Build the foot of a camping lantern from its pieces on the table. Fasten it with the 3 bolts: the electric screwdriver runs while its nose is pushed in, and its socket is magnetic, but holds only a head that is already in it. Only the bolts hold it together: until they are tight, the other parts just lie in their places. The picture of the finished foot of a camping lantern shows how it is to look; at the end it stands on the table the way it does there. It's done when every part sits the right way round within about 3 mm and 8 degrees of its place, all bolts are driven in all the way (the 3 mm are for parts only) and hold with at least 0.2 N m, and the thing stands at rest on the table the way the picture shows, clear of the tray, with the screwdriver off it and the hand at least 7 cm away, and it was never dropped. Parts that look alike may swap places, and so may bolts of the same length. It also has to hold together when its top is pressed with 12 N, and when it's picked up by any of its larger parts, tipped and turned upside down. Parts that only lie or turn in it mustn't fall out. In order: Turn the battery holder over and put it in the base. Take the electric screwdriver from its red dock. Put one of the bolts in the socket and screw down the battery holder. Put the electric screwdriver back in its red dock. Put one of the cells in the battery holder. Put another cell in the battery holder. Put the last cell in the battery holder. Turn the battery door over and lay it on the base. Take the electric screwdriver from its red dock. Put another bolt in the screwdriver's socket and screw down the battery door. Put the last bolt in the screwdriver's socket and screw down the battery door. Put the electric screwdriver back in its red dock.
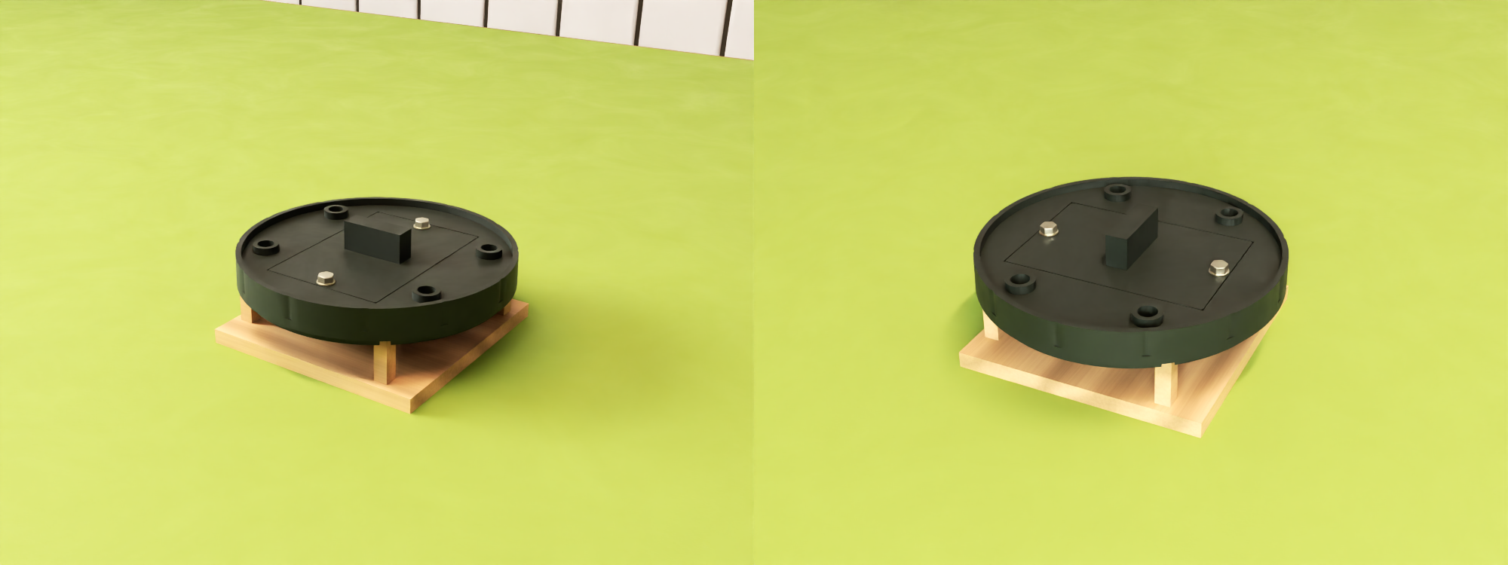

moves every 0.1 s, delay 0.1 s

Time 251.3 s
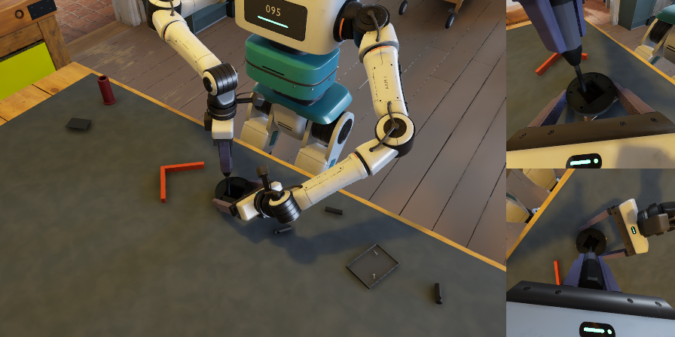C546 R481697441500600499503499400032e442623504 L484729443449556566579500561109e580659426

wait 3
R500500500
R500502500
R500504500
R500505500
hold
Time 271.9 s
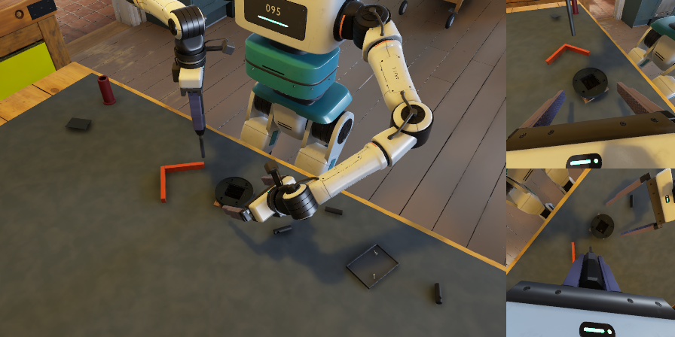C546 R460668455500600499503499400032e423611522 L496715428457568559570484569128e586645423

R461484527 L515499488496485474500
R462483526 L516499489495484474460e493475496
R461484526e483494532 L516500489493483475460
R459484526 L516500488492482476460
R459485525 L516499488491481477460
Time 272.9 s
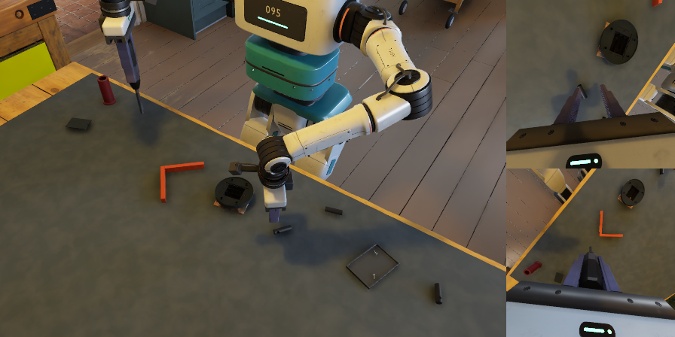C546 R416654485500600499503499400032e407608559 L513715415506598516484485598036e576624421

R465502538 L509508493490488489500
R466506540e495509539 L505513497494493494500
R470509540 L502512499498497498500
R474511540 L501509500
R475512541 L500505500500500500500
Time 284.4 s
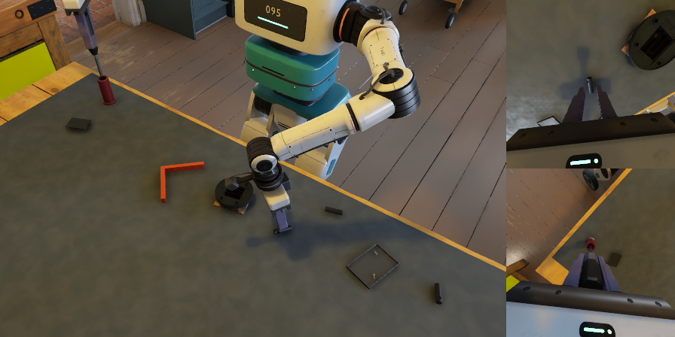C546 R367676559500600500503500400032e414628613 L517723412518598506468501595026e571625421

R501520500 L504516501500503500500
R501528500 L504515500
R501533500 L502511500
R500534500 L501509500
R499529501 L502508500
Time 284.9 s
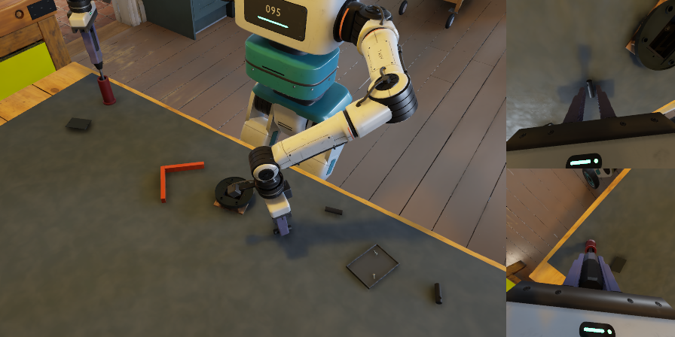C546 R367690559500600500503500400032e415630615 L518729412518598505470501596026e570628421

R499522501 L503507500
R500515501 L502505500
R501510500
R501506500
hold
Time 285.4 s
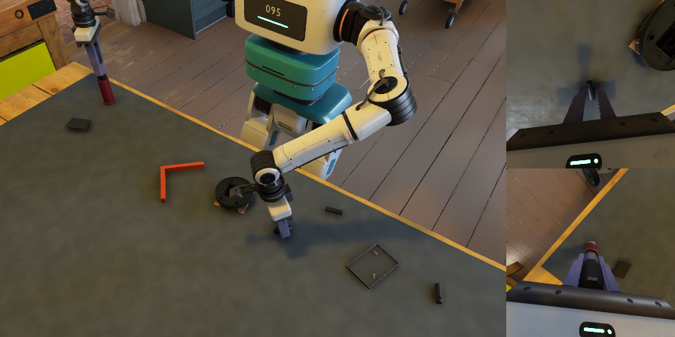C546 R367701559500600499503499400032e416630616 L519732412518598505470501596026e570630421

hold
L500500500500501500474
hold
hold
hold
hold
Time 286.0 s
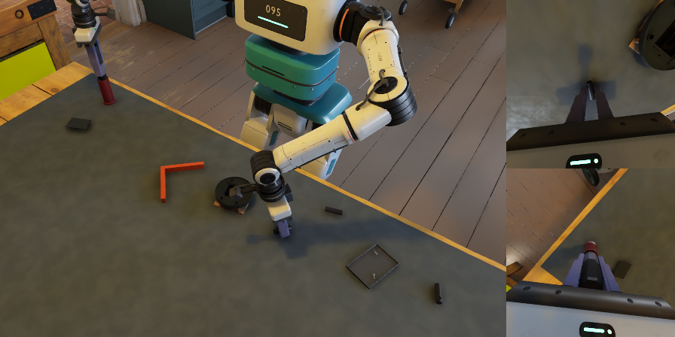C546 R367701559499600499503499400032e416630616 L519732412518598505471501596013e570630421

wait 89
R500502502501500499523
hold
R500502502501500500500
hold
hold
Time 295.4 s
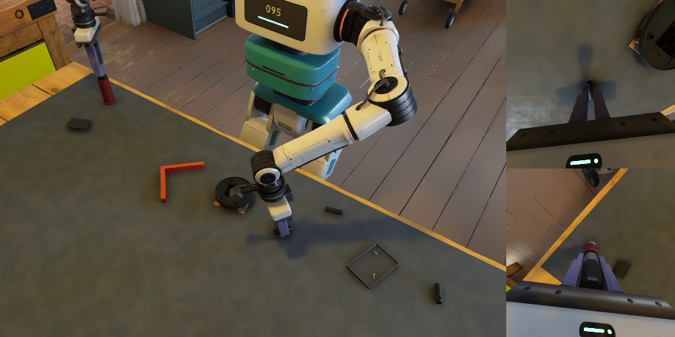C546 R367701559500600499503499400055e416630616 L519732412518598505471501596013e570630421

R501499499
L500499500
R500493500 L500496500
R500485500 L500491499
R500473500 L499482500500500501500
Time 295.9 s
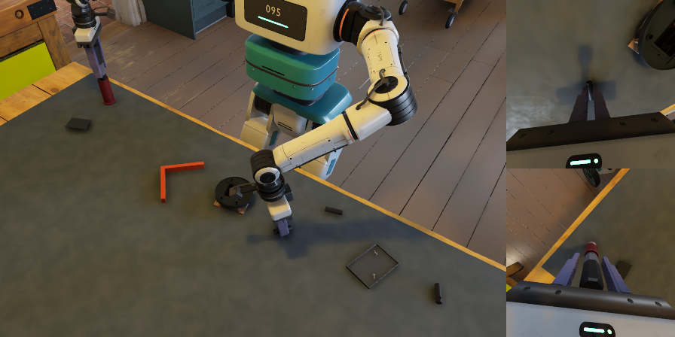C546 R367699559500600500503500400055e416630616 L519731412518598505471501596013e571629421

R500462501 L498474502500501501500
R500455501 L494471507502505503500
R501452499 L487471513504509506500
R507457495500501499500 L479477520506513510500
R514465490500502499507 L472485527507517513500e506495501
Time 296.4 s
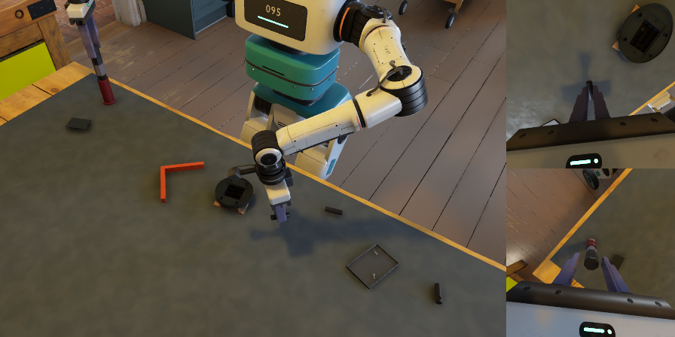C546 R367676559500600499503499400055e415628614 L515717416511599507481495598013e576623421

R525480480501504498500e495495491 L470489532506520515500
R535495471501506497500 L469489534505521516500
R540503467501507497500 L468488533504520517500
R539504467501507496500 L468488532504520517500
R539505467501507496500e493494485 L468487531502520518500
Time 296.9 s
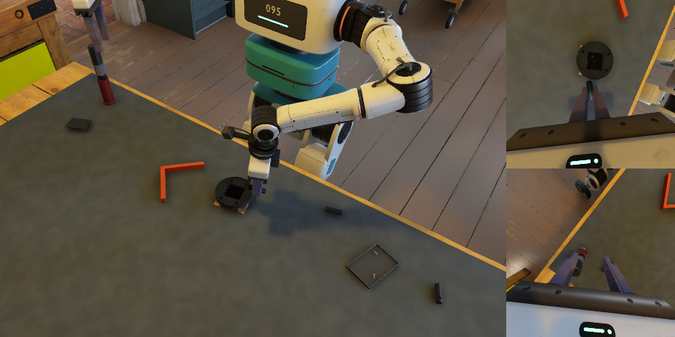C546 R384670545503600500493501400062e411627608 L498710434487598517523486596013e578623421

R541507468501507496500 L469487530501519518500
R542509469500507497500 L471489531500519518500
R541514469500507497500e493496482 L472490531499519519500
R539518471501507496500 L470488531498518520500
R538521473501507496500 L469487530497517520500
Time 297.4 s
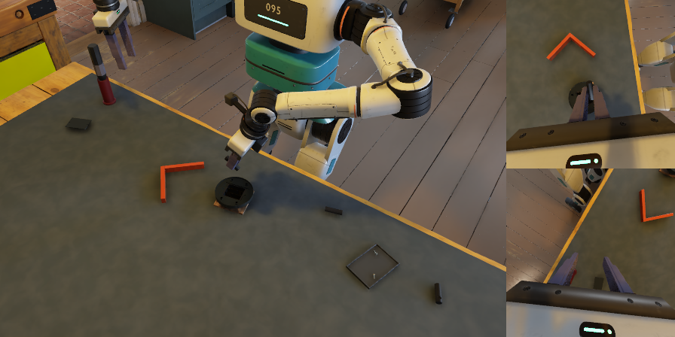C546 R404674529508600501481503402062e408624600 L483704450465590526556498583013e578626421

R536526474500506497500e494500478 L469487531495517519500
R535528475500506497500 L469486531494517520500
R533529475500506497500 L470488530493516520500
R532531475501505498500 L471488530492515521500
R532531475501505498500e496504468 L471488530492514521500e485508501
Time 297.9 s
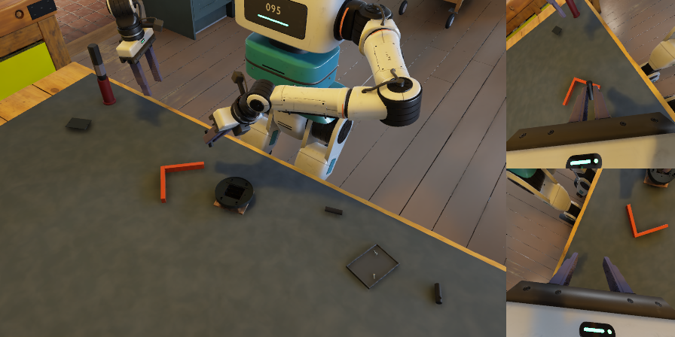C546 R426690513514599503468507405062e403626583 L464696469441573534575535556013e572632421

R532530474500506497500 L471487530492513520500
R530528474500506497500 L475488526492510517500
R527528476500505498500 L480490522493508514500
R520522483500503499500 L486493515495505510500
R513514491500502499500 L492496508497503506500
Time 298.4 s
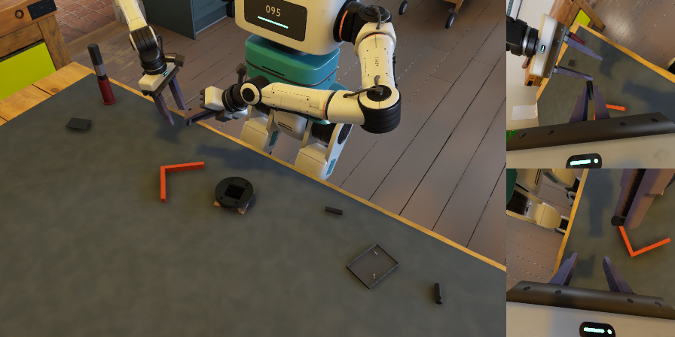C546 R442707499519598503460511409062e402630565 L451690484427557538568565533013e564637422

R506506496 L497498504498502503500
L499499501
hold
hold
hold
hold
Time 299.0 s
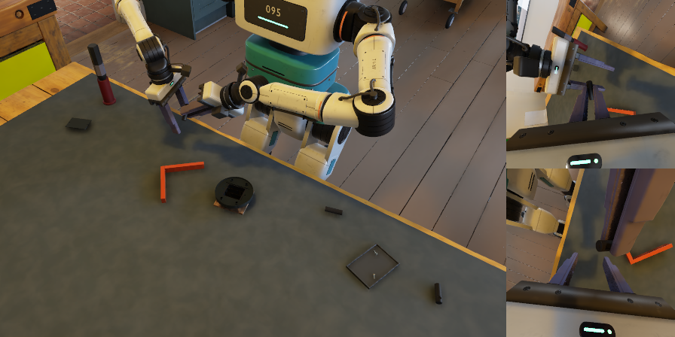C546 R444709497519598503458511410062e403631563 L450689485426555538566569530013e563638422

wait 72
R501499499500501499500 L500500499501500501500
R502497497499502497500 L502498497501500503500
R504492493497504494500 L505495493502499506500
R508483487495507490500 L507491488504499511500
R513475481494510485500 L511486484506499516500
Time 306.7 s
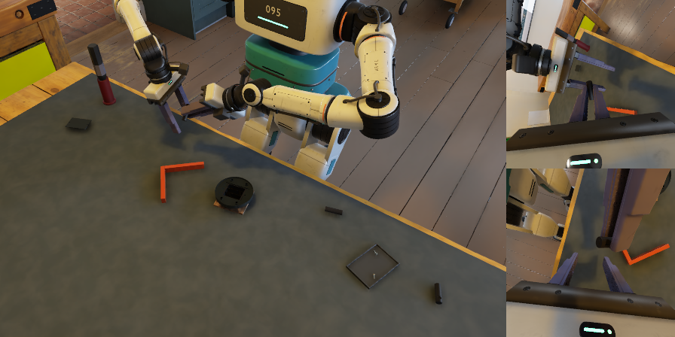C546 R446706495526597499455511411062e402631566 L451687483422548539561572533013e571642421

R516468474493513479500 L515481479507499520500
R519464471492515475500e499503513 L519477476508499524500
R519461471492516473500 L521475474509498525500
R519458471493515472500 L521475475509498524500
R517458472494513471500 L518479479507499520500
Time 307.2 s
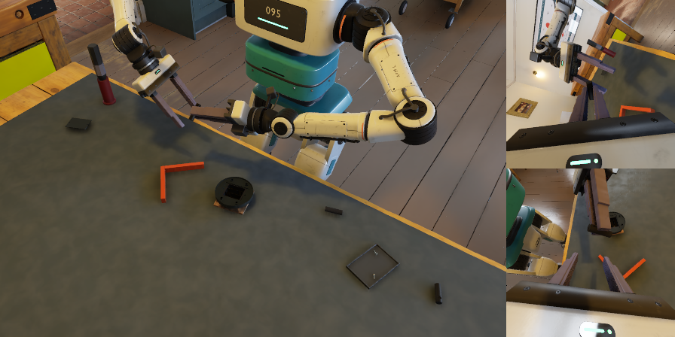C546 R455687481560575474439523424062e402634572 L460675470409507540527585546013e592645424

R515462473495512472500 L515484484505499516500
R513468476496510476500 L510490489504499511500
R511474481497507481500 L506495494502500506500
R507483487498504487500 L502498497501500503500
R504491493499502492500 L500499499
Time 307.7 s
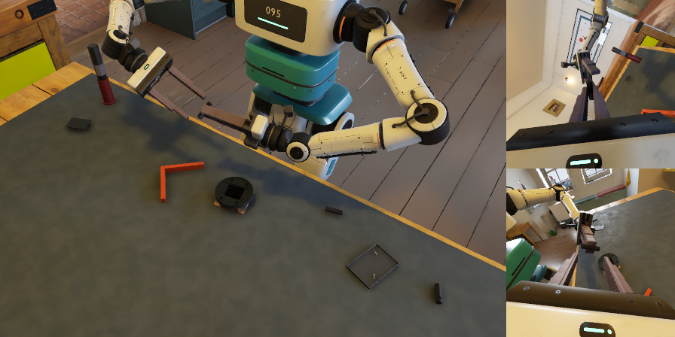C546 R461669468580541457441544432062e403641571 L467669463409483539507585553013e596648425

R502496497
hold
hold
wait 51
R500500500499500500496
R504502499
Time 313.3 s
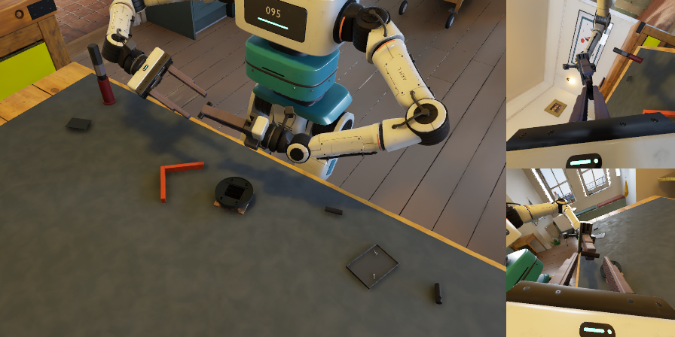C546 R462667467581537455442546433062e403642571 L466669463409483539507584553013e596648425

R509503498
R511504497500500501506
R511504496
R506503497
R502502499
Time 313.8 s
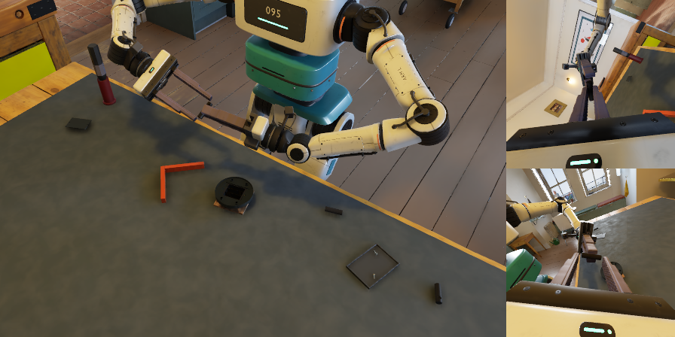C546 R467669465581537455442545432058e403643569 L467669463409483539507584553013e596648425

hold
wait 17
R500501500
R501502500500501500460
R501501500501501500460
R500500500501500500460
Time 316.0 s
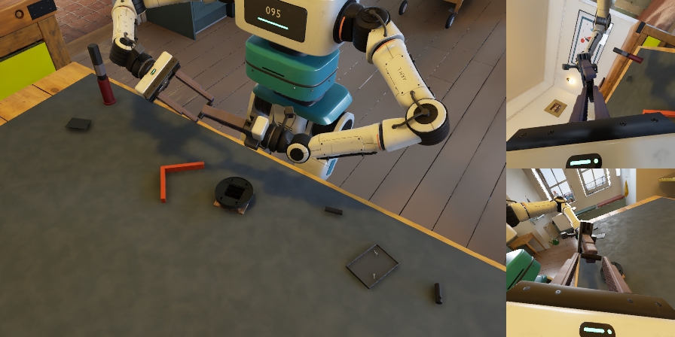C546 R467670465581537455441545433058e403643569 L466669463409483539507584553013e596648425

hold
R500500500500500499490
R500500500500500499490
R500500500500500500490
hold
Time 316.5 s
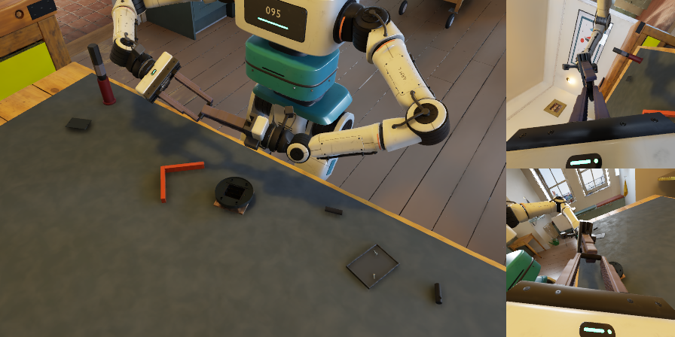C546 R467670465581538455441546433048e403643569 L466669463409483539507584553013e596648425

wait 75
L500500500500500500517
hold
hold
hold
hold
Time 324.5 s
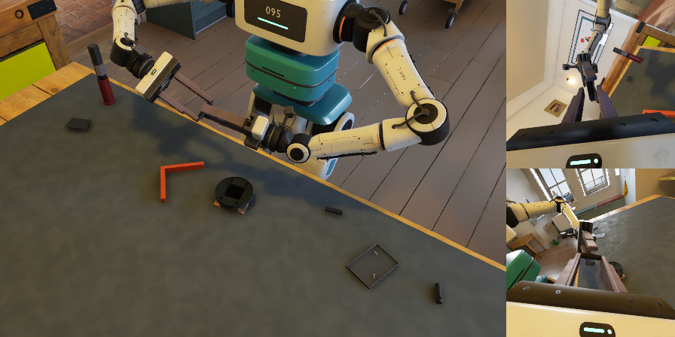C546 R467670465581538455441546433048e403643569 L466669463409483539507584553030e596648425

L504501498
L511502495
L520504488499499500500
L529507480497496499500
R501501499498499502500 L531510470492491498500
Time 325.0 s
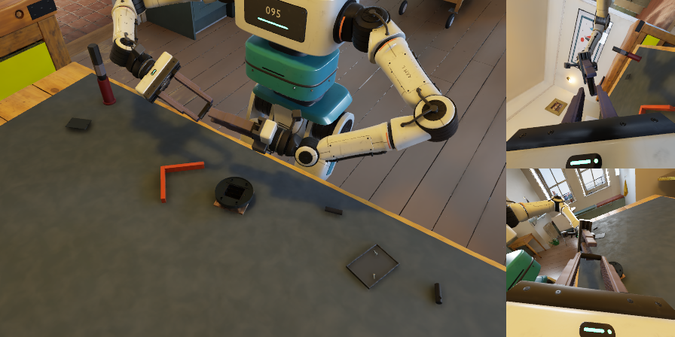C546 R467670465581538455441546433048e403643569 L475671457408485536506585552030e604645427

R502503497497499504500 L529511462486484497504
R503507494494497509500e500494493 L527513456483481496500
R504511492491495515500 L527514455482480494500
R505514490488493520500 L529514456483481492500
R507517489486490523500 L533514458484482490500
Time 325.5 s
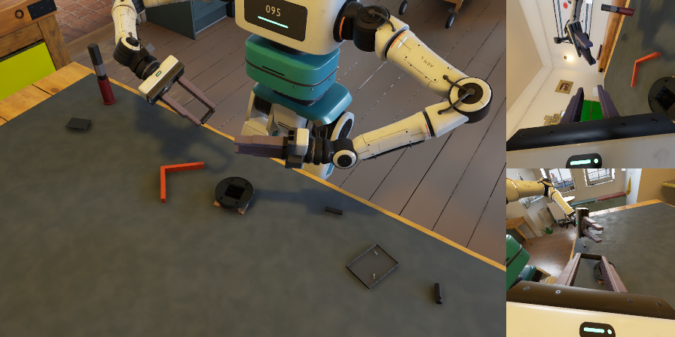C546 R469675461575549455440522423048e403640564 L491678434400501505502597524034e623640438

R508518488485488525500 L534514459484484488500
R508519487486487526500 L535515459486486486500
R508518488487486526500 L537515462488487486500
R507518489488485526500 L539515465489488485500
R506517489489483526500e508482472 L542515468490489484500
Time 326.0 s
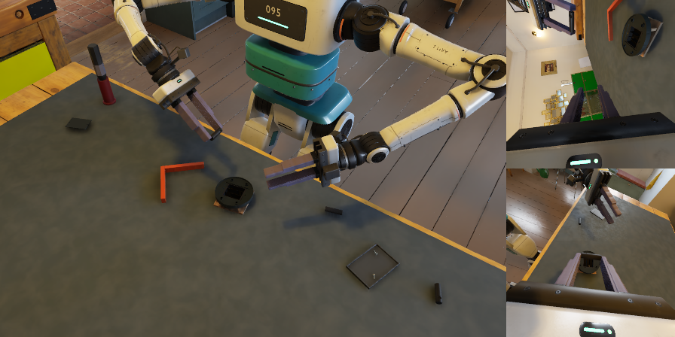C546 R473685454557570457464475410048e405635551 L511687412406523476524597501034e636632449

R505517489491482526500 L544514469491490483500e516487522
R505516490493483523500e511486471 L542513471492491484500
R505514491495485520500 L536509477494494486500e509489515
R504510491495485518500 L534507479495495486500
R505513492497484518500 L535509480495495486500
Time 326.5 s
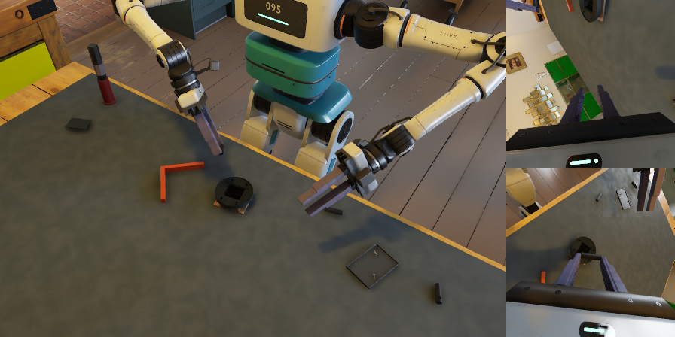C546 R476693449536585463509457410048e411628536 L532693397420544458551586493034e641623458

R505512491497483519500 L536508479496495485500
R505513491498482520500 L539508479496496484500
R505514490499479521500 L544508479497497482500e484458497
R506515489501477522500e530489468 L548507479498498481500
R506516489502477522500 L548507481499499480500e477460496
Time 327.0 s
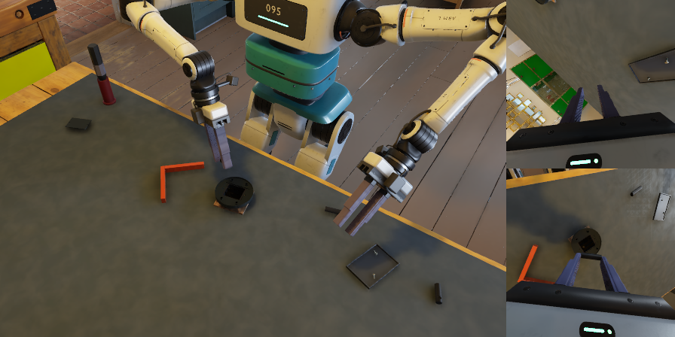C546 R479701443514595471557469424048e423623519 L555697385441563450576565492034e635604457

R506514489503476521500 L551506480499499480500
R507515488505476521500 L550507482500500480500
R507517489506477519500 L551507484502502481500
R505519491506480516500 L553506484503503481500e504501504
R503520494504486511500 L555506486503504481500
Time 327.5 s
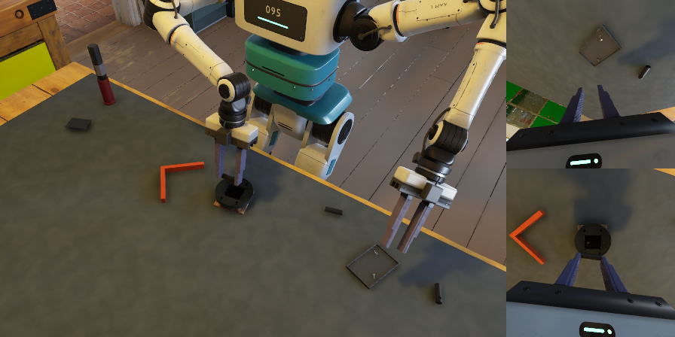C546 R482710437488598482590503456048e444623503 L583701375467581452594533490034e629593456

R503521497503492507500 L556508488504504481500
R502518498501496503500 L550513490505505482500
R501513499500498501500 L542522491505505484500
R501507500 L533530494504504488500
R501503500 L521534496503502493500
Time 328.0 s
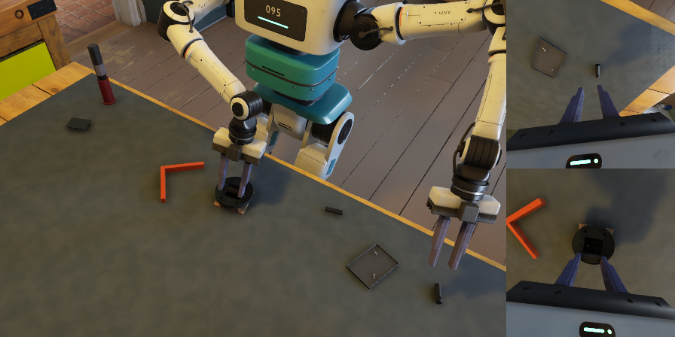C546 R483718436483597483593510464048e449628500 L608711369489591461598504482034e632602453

L511531497501501496500
L504524498500500498500
L500514499
hold
L500501500
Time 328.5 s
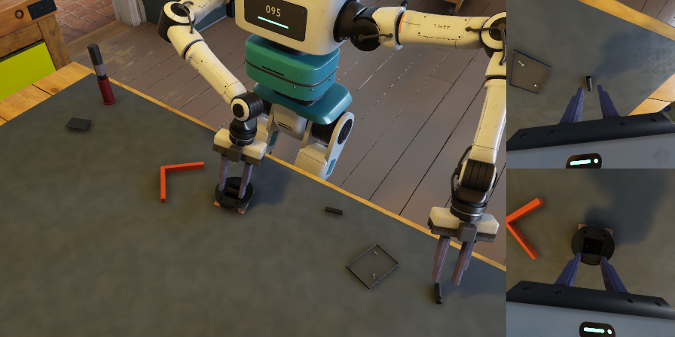C546 R483718436483597483593510464048e449628500 L611722368492592462598501481034e632610449

hold
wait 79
R499502500
R499504500
R499506500
R499507500
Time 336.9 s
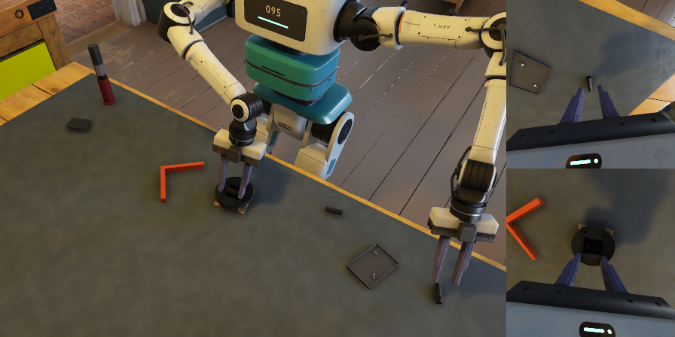C546 R483720436483597483593510464048e449629500 L611722368492592462598501482034e632610449

R499505500
R499502500
hold
hold
hold
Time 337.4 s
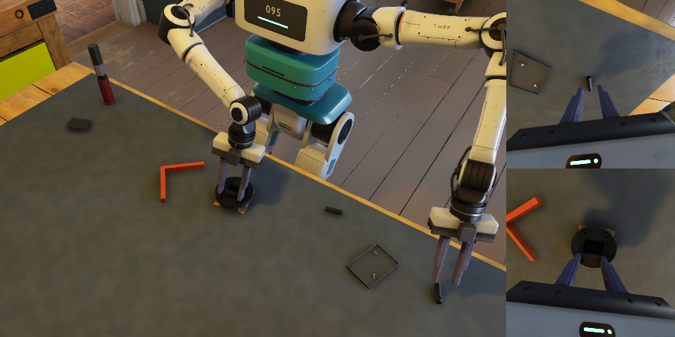C546 R483721436483597483593510464048e449629500 L611722368492592462598501482034e632610449

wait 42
R501501500
R501503501500501500500
R502504501
R502502500
R502501500499500499500
R501502500499500497500
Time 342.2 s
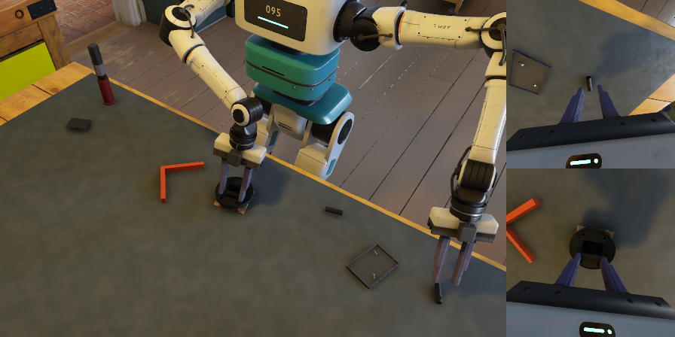C546 R483722436483597483593510464048e450630500 L611722368492592462598501482034e632610449

R500502501498500495500
R499502501498500494500
R499501501498500495500
R500502500499500497500
hold
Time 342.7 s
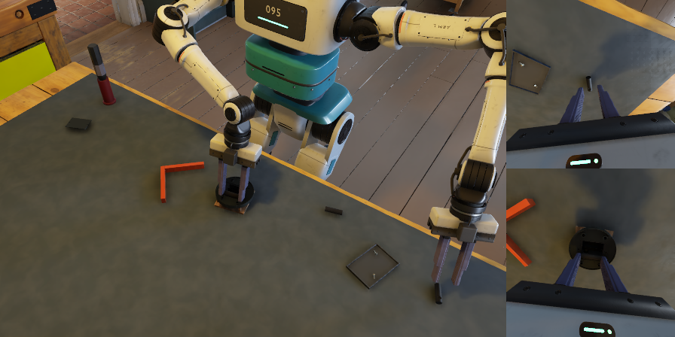C546 R483723436491597479593501463048e444631503 L611722368492592462598501482034e632610449

R501503500
R501504501
R500500500
hold
hold
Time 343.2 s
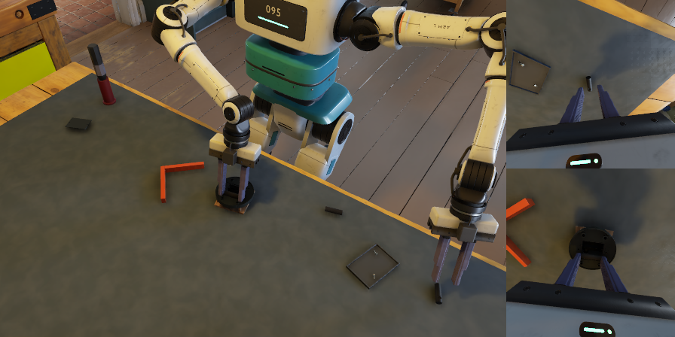C546 R483723436491597479593501463048e444631503 L611722368492592462598501482034e632610449

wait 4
R501500500500500500514
hold
hold
hold
R500502500500500499487
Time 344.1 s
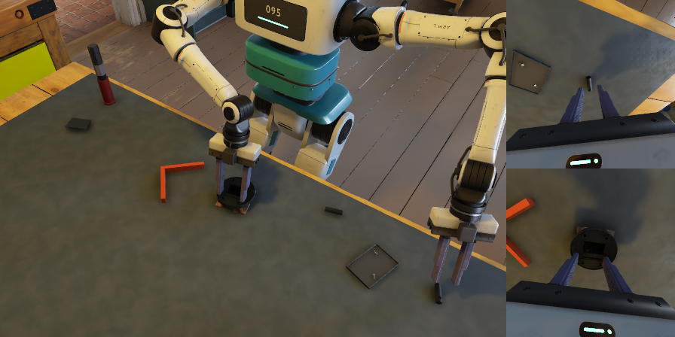C546 R484723436491597479593500463062e444631503 L611722368492592462598501482034e632610449

hold
hold
hold
hold
hold
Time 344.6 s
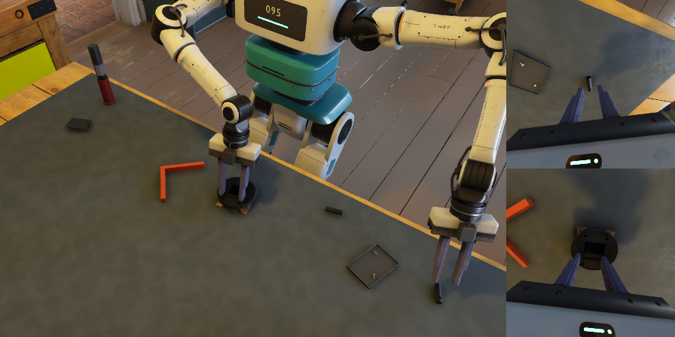C546 R484723436492598480593500463049e444631503 L611722368492592462598501482034e632610449

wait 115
L500500500500500500492
R500499499 L500503498500501500500
R500496499 L499507496500502500500
R500489499 L497513494500502500500
R500483500 L497516492500503500500
R500481500 L498515494
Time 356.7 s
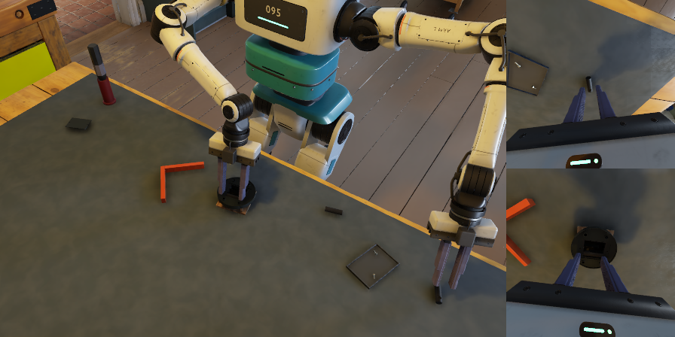C546 R484721436492598479593500463049e444630503 L610725366491592462598501479026e633614448

R500482500 L499511496
R500487500 L499509497
R501492500 L499507497
R501496500 L499504498
hold
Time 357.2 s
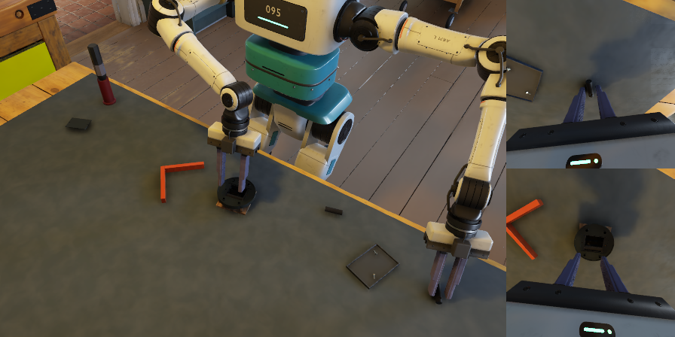C546 R484712436492598479593500463049e443625504 L609731364490592463597501477026e634624448

hold
R500500500 L500501500500500500474
hold
hold
hold
